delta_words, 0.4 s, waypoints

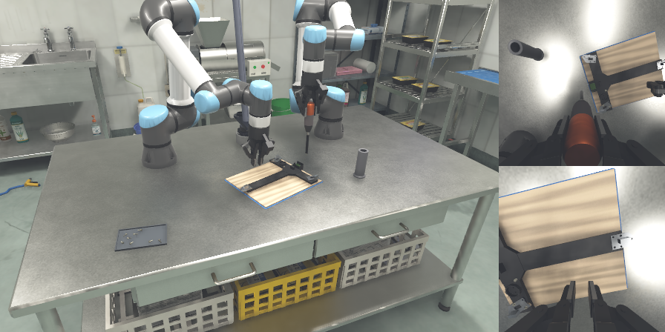R 29 606 1170, -4 100 6, -90 -1 -43, 18. L 230 446 1274, 1 100 0, -94 1 -35, 35. Camera 700, 0 48 88, 100 0 0

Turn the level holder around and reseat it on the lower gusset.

R left 68 down 3 near 65 tipaway 2 cw 8 tipleft 1 close 7 L left 81 down 8 away 6 tipleft 1 close 35
